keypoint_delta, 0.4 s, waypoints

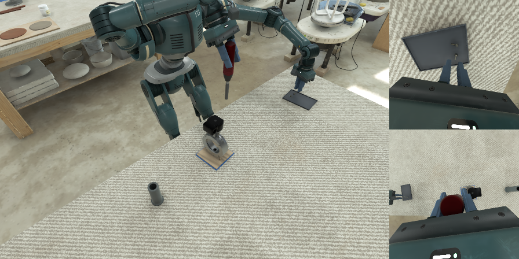R 100 415 687, 37 87 -33, -66 0 -75, 35. L 504 792 1019, 0 100 1, -37 0 93, 15. Base. Camera 836, -4 73 69, 100 5 0

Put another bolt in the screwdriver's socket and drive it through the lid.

R500499500477500475522500527 L500528501499501493499501505 B500500500
